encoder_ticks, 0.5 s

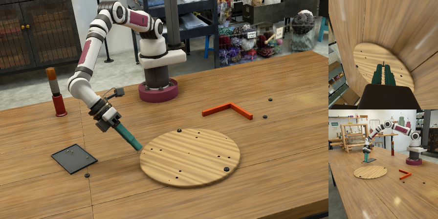R joints 38 60 71 24 74 -17, 483 -181 68, 34 54 -77, -83 -21 -52, 6. Camera 1395 -280 634, -88 19 -45, 25 96 -10
2477,2727,2856,2323,2889,1859,6

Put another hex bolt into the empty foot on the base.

2399,2845,2827,2614,2969,2085,0
